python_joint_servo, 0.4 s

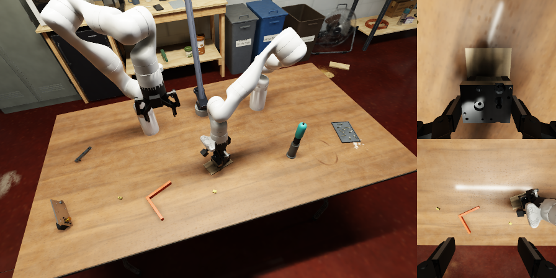R joints -42 23 -86 84 23 94 138, 399 -229 392, 0 0 -100, 0 100 0, 85. L joints 17 53 -48 96 47 54 167, 403 -18 56, 0 0 -100, -95 -33 0, 65. Camera 1001 -186 923, -64 13 -76, 26 96 -5
right.servo_j([-0.728, 0.398, -1.496, 1.464, 0.398, 1.639, 2.408])
right.gripper.move(0.085)
left.servo_j([0.298, 0.916, -0.843, 1.671, 0.819, 0.941, 2.923])
left.gripper.move(0.065)

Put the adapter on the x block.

left.servo_j([0.298, 0.920, -0.841, 1.672, 0.822, 0.938, 2.922])
left.gripper.move(0.080)
